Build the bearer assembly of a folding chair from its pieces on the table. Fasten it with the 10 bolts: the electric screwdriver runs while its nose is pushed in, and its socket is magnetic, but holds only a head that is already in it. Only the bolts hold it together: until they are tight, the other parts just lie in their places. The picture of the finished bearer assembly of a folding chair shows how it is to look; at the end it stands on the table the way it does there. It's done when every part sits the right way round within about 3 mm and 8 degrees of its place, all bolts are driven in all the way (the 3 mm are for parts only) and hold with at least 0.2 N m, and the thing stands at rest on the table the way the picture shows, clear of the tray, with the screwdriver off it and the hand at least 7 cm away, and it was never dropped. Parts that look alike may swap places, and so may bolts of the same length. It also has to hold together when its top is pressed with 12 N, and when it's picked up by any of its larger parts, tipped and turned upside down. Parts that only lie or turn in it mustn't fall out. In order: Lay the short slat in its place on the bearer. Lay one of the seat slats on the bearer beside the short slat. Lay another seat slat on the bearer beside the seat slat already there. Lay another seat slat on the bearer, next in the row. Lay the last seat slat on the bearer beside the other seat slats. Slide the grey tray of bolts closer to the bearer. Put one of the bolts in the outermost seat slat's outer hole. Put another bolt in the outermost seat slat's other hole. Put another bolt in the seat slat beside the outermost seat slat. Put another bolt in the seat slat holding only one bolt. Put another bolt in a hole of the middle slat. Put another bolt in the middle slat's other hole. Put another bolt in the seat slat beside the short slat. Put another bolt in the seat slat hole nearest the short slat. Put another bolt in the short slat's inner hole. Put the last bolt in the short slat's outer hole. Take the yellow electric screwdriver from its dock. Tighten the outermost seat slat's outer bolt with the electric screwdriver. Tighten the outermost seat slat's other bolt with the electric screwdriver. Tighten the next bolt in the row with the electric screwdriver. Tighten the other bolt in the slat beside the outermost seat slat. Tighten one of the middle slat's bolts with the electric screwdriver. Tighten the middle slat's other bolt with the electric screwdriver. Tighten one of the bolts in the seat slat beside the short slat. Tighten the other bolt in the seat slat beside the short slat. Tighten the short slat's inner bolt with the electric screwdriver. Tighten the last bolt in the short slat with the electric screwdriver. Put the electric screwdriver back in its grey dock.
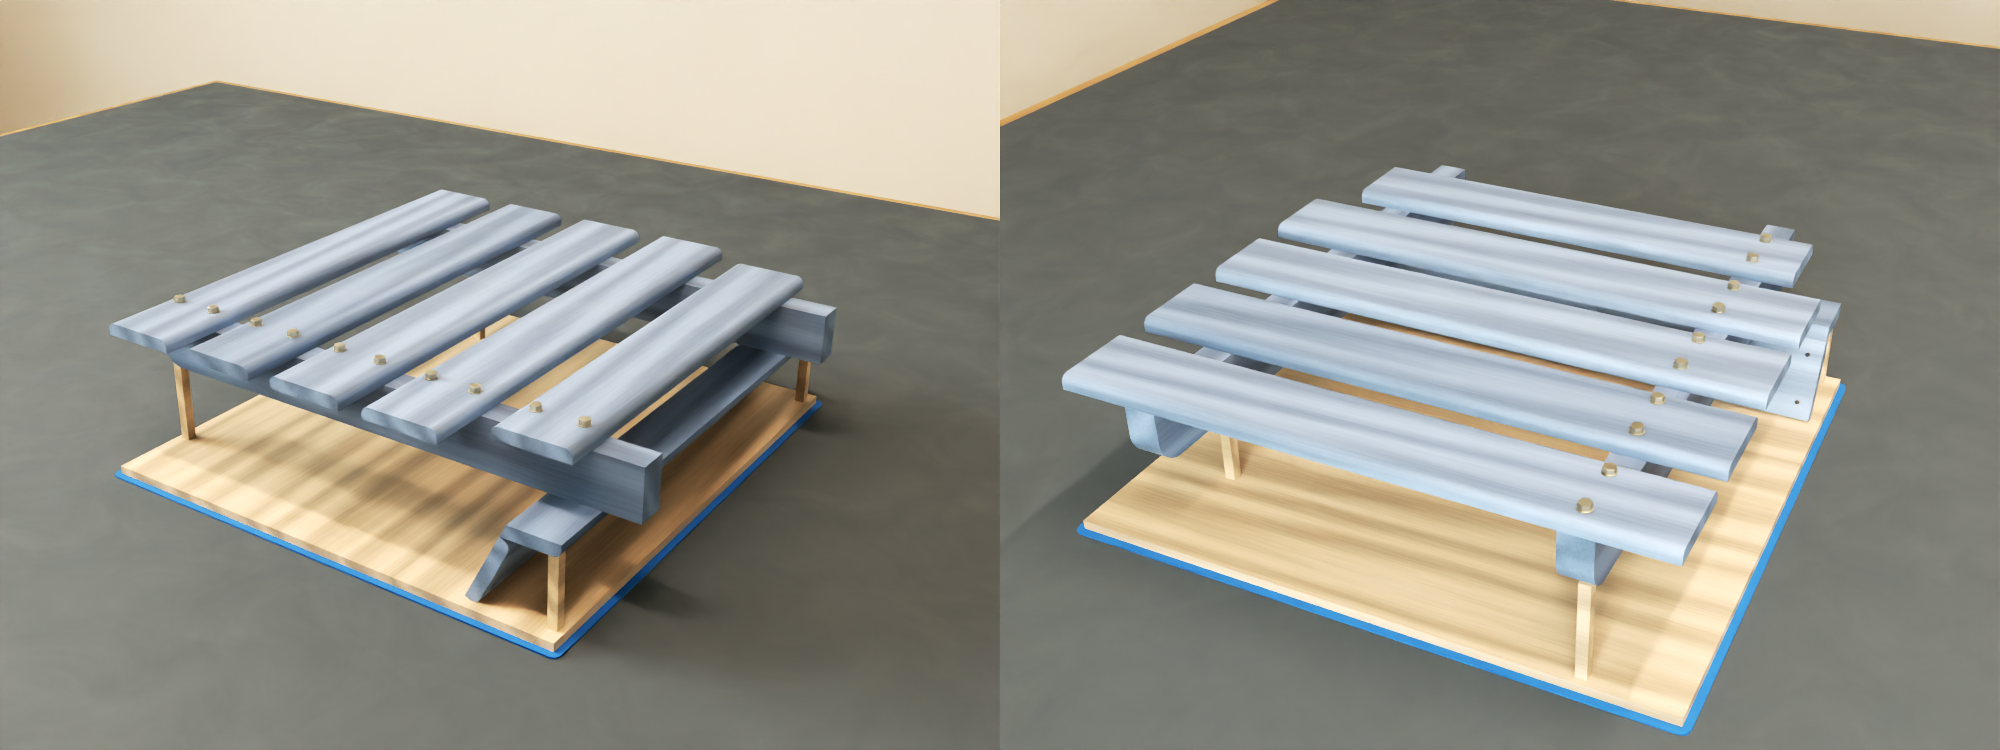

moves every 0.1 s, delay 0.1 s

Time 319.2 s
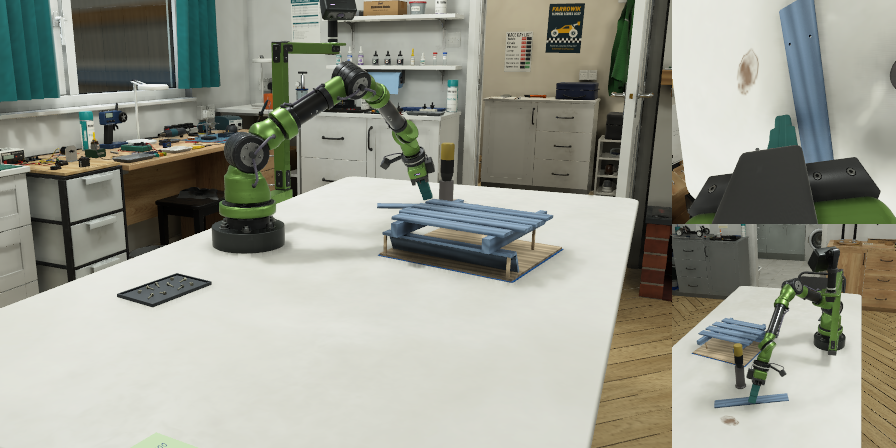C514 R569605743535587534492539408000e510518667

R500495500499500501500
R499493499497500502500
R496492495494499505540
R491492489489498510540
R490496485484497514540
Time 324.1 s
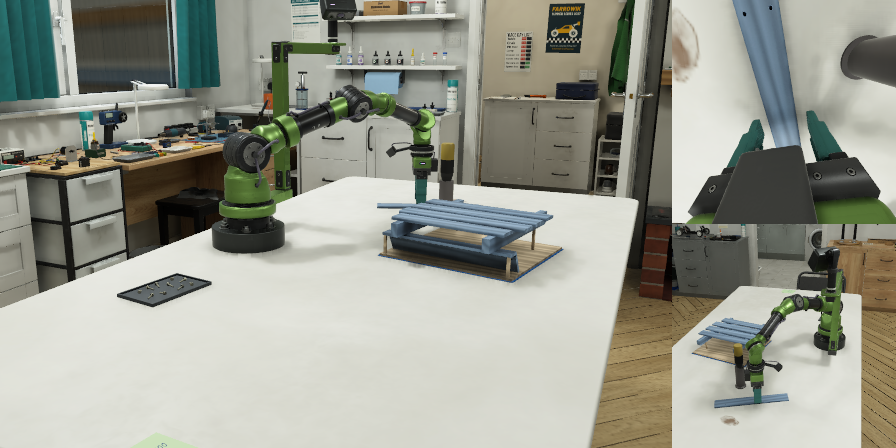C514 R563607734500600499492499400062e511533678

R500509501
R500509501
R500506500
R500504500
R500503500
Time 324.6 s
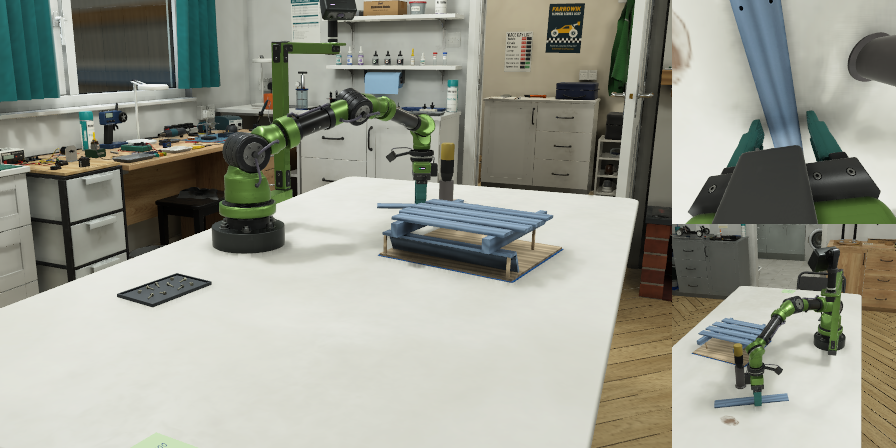C514 R563610734500600499492499400062e512535678

hold
R500501500
R500501500500500500460
R500501500500500500460
R500501500500500500460
hold
R500501500499500500460
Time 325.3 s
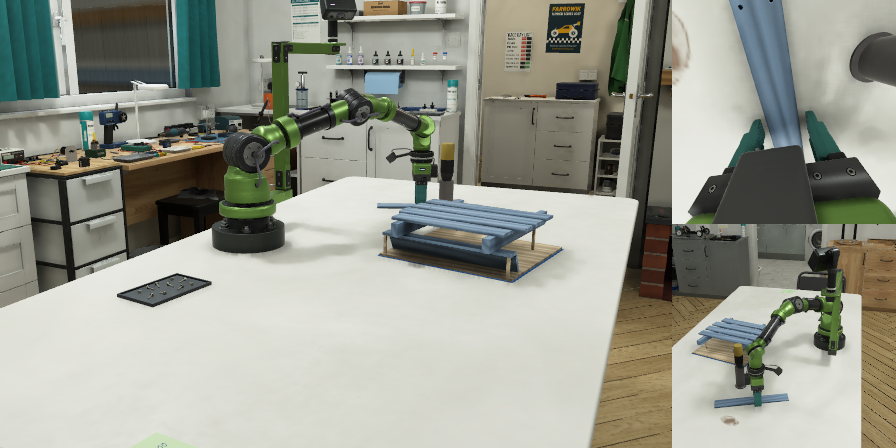C514 R563611734500600500492500400045e512535678

hold
hold
R500501499500500500500
hold
hold
hold
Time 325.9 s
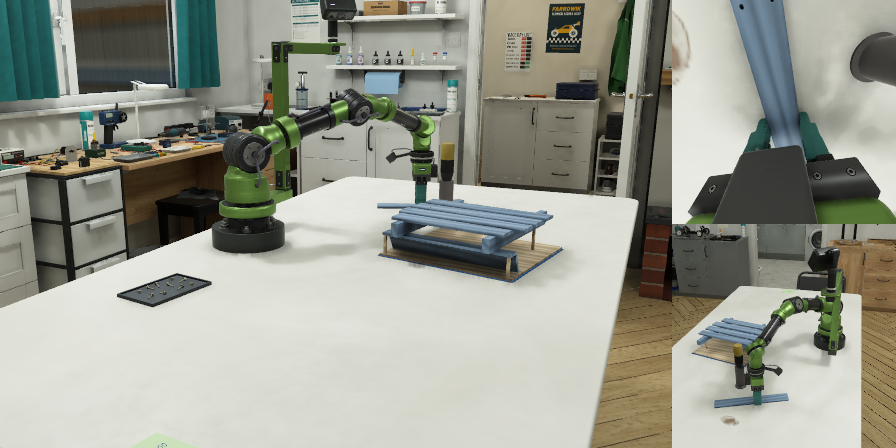C514 R563611734500600499492499400043e512535678

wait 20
R500500500
R500498500
R500494499500499500500
R500486498500497499500
R500477497501493497500
R500467496501488495500
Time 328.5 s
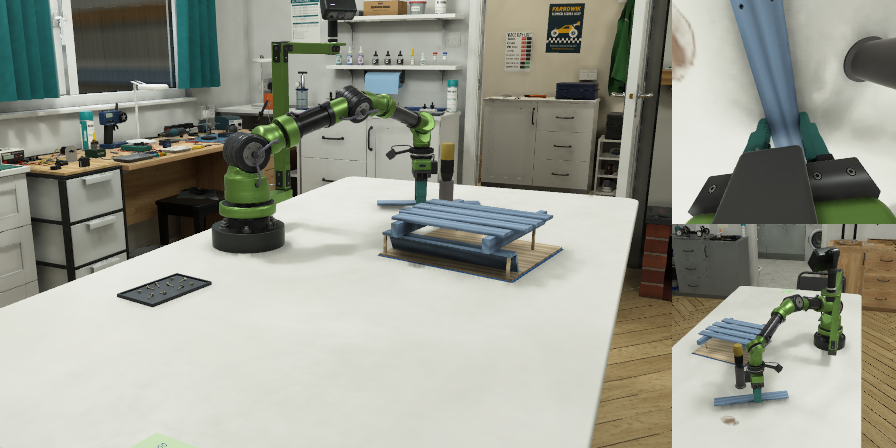C514 R563605733501600500497500400043e511530676

R499459495501484494500
R497453493501480493500
R496450490501478492500e489462476
R496449488500477492500
R497449487499478492500
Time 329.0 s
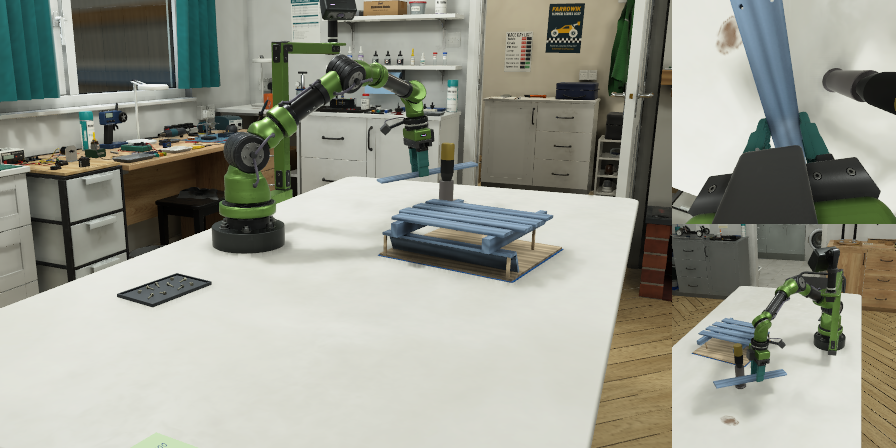C514 R561581729514599504533499406043e505511666

R496449488498478493500
R497452487498478493500
R502460481497478493500
R508469474496478493500
R514480465495478494500
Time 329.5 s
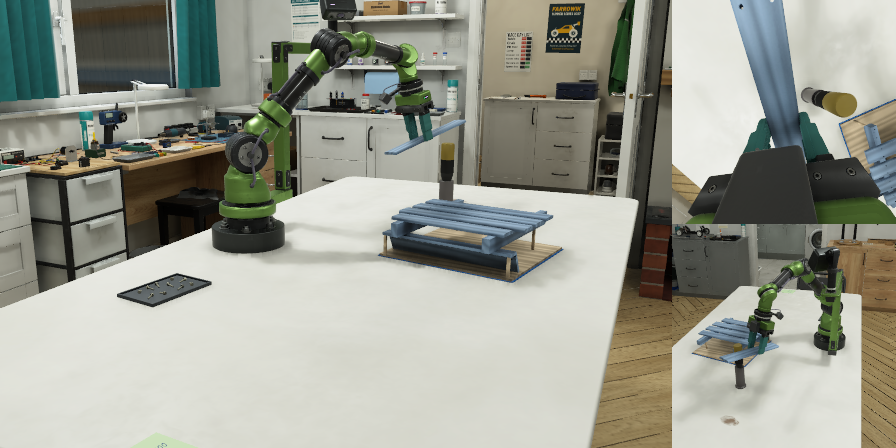C514 R562558719525597508568488427043e497498655

R517489458495478495500
R518495452495478496500
R518498451494478496500
R520499451493478496500
R521499451493478498500
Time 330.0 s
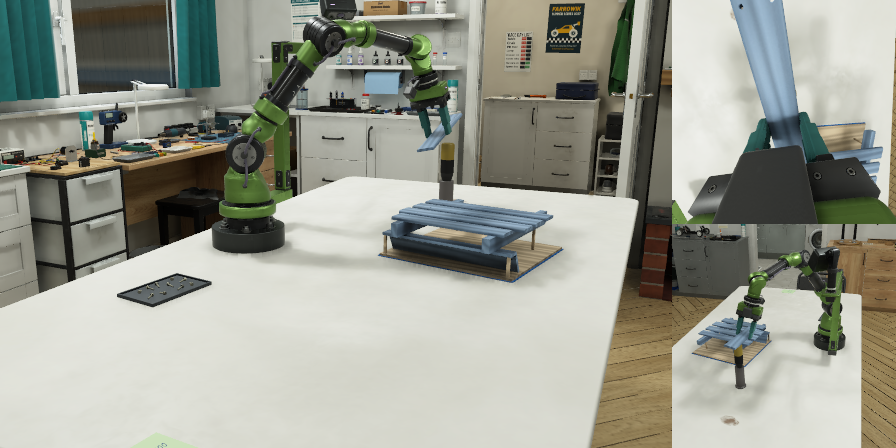C514 R571555694529595509590476463043e494493640

R521500450493479499500e506504474
R521501449493479499500
R521500449493478500500
R519498451493478501500
R518498452492478502500
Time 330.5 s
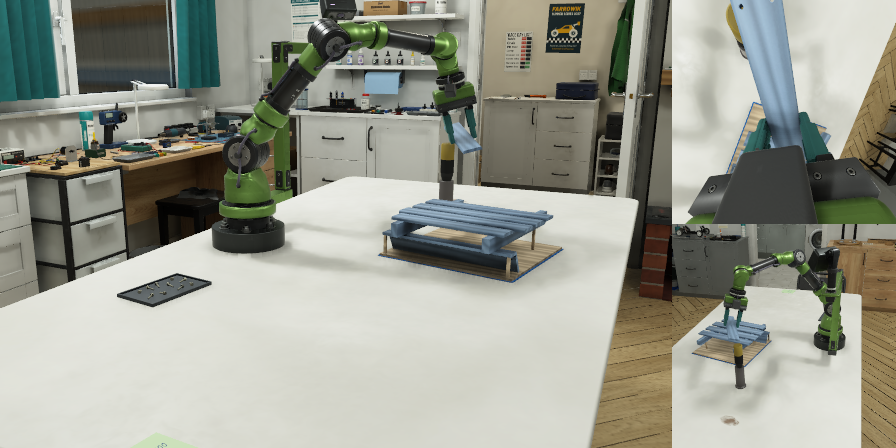C514 R582554666525596508597475504043e497497628

R518501453492477503500
R519505454493477504500
R519512459493477504500
R519524469493477505500
R519535478494477506500
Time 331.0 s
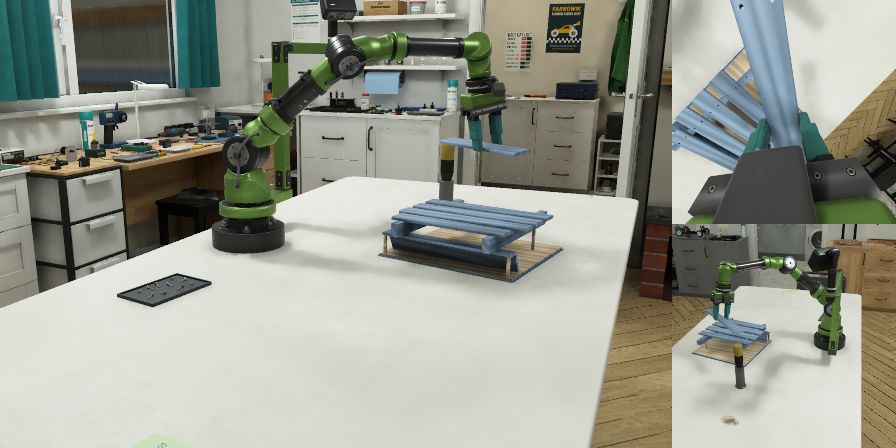C514 R591559644514599504587486546043e508508624

R518543484495477506500
R516547489495479506500
R513545493496481506500
R509539496497485505500
R506528497498490503500
